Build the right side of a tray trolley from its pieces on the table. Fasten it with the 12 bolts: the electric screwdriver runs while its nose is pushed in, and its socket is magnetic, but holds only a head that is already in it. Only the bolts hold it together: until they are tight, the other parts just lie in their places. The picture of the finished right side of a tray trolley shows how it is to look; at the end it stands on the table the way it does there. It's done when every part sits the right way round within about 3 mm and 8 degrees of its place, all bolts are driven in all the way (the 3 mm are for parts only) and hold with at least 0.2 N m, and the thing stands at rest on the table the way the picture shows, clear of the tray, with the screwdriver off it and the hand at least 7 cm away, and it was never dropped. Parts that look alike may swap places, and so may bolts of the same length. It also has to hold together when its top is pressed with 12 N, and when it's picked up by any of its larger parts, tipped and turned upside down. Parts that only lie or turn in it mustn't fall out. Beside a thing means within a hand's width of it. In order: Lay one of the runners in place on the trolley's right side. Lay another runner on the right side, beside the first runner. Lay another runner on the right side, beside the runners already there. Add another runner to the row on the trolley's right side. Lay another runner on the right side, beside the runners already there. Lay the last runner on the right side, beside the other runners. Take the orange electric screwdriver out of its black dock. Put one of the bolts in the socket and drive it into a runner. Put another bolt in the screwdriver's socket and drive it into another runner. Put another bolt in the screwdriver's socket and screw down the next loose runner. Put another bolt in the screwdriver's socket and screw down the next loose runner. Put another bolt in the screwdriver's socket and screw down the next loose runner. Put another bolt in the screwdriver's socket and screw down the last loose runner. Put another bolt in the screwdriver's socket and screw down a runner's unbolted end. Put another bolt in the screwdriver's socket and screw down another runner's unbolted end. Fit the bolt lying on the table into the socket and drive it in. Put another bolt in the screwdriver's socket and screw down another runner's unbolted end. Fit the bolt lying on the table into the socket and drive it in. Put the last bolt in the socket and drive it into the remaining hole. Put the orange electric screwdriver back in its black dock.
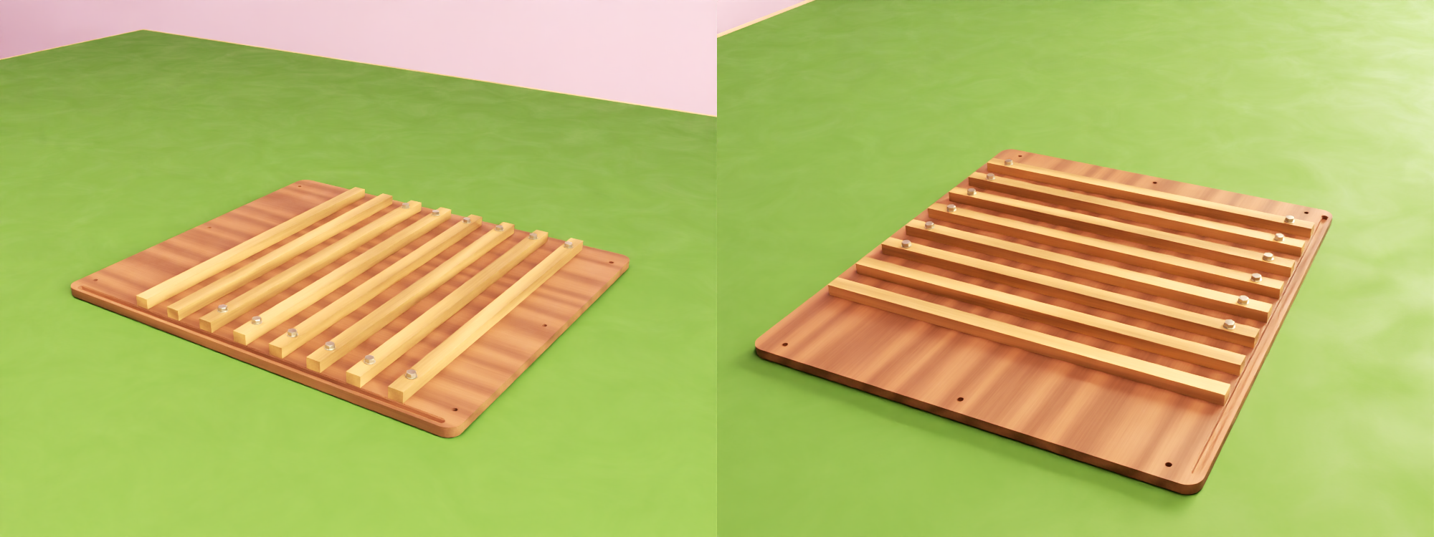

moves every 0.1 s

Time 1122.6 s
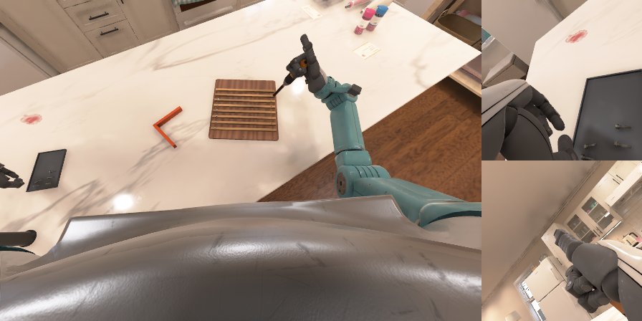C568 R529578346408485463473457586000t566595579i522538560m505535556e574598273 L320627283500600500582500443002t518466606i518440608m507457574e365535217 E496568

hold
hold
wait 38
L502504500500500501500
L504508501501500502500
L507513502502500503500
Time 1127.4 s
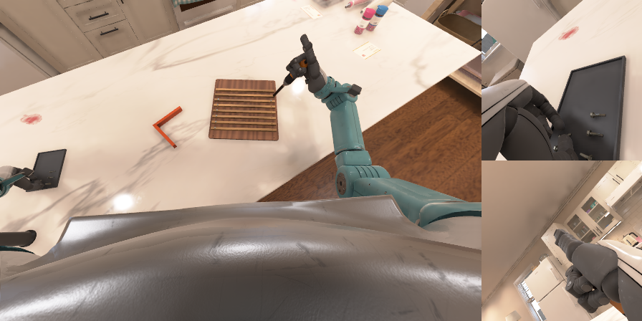C568 R530577346408485464473457586000t566595579i522538560m505535556e575597273 L325636286495600504582507443002t518466606i518440608m507457574e365536223 E496568

L500506500
L500504499
L500503499
hold
Lt500501501
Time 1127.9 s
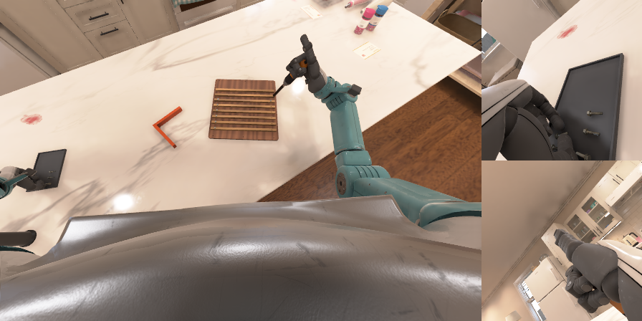C568 R528578346408485463473457586000t566595579i522538560m505535556e574598273 L324638284495600504582506444001t518465606i518440608m507457574e364538223 E496568

hold
hold
hold
L499503499499500499500t500502501
L499503500497500497500
L499502500498500497500t500502502
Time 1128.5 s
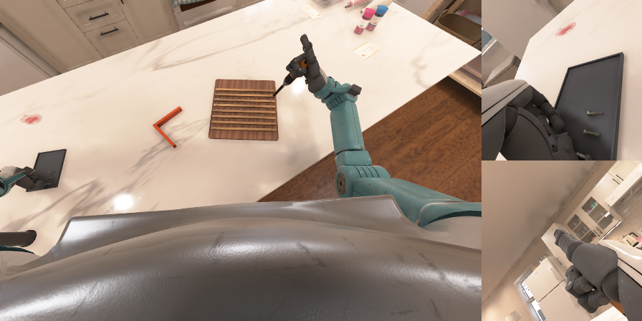C568 R528578346408485463473457586000t566595579i522538560m505535556e574598273 L324638284497600502583503444002t518465606i518441607m507457574e364538224 E496568

hold
Li500499501
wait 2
Lt500500501i500501501
Lt500496501i500504501
Lt500496500
Li501505500
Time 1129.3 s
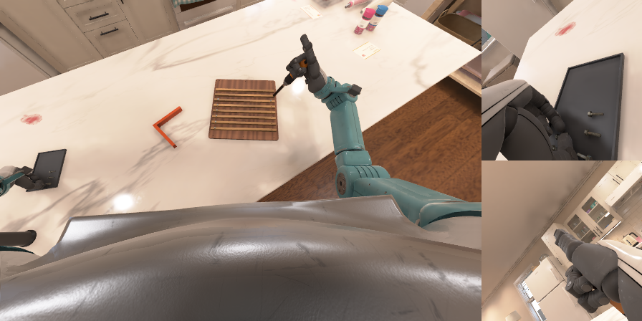C568 R528578346408485463473457586000t566595579i522538560m505535556e574598273 L324638284498600502583502444000t518463606i519444608m507457574e364538224 E496568

Lt500498500i501505500
hold
Lt500503500i499500500
Lt500500499i500501499m500500499
Lt500499499i500502499m500500497
